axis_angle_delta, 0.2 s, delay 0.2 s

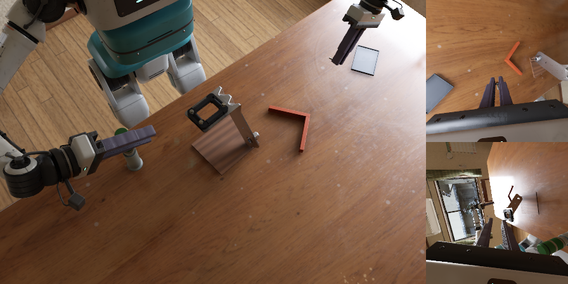R 447 -201 1076, 0 94 -33, -27 -32 -91, 25. L 446 432 902, 12 -46 -88, -3 -88 46, 11. Base. Camera 868 -302 1828, -38 25 -89, 55 83 0

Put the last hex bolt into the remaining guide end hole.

right position: 0.0 0.0 0.0; rotation: -0.55 0.82 0.13 0.1
left position: -0.3 -9.1 4.3; rotation: -0.46 -0.59 -0.66 20.4; gripper: 0.8
base: 0.0 0.0 0.0
